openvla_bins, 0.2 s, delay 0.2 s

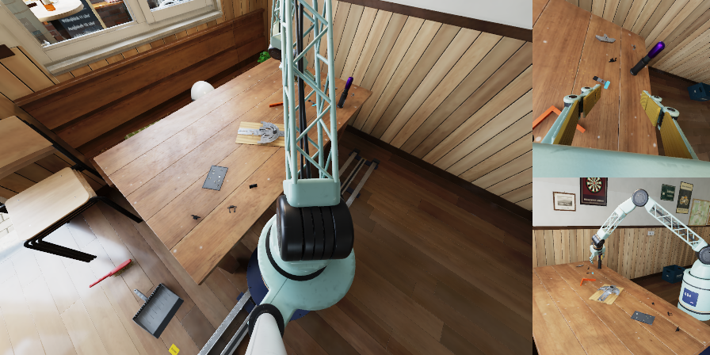R 274 -567 1103, 63 18 75, 66 39 -64, 99. Base. Head -50 57. Camera 1571, 0 -54 -84

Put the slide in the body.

140 127 163 152 136 140 144 128 128 128 128 128
